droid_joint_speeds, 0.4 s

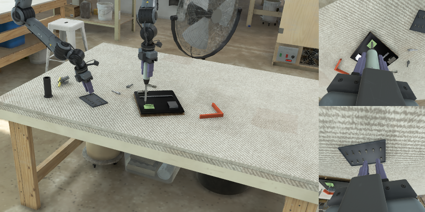R joints -19 7 -22 85 -22 -52 132, 239 -63 817, 6 29 -95, -100 2 -6, 24. L joints 77 5 -124 56 -54 7 57, 546 87 987, 1 0 -100, -100 0 -1, 35. Torso joints 682. Base. Camera 1841 -1016 1663, -65 61 -45, 66 75 6

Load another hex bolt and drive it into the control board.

[-0.04, -0.07, 0.11, -0.01, -0.05, -0.06, 0.10, 0.75, 0.00, 0.00, 0.00, 0.00, 0.00, 0.00, 0.00, 1.00, 0.000, 0.000, 0.000, 0.000]
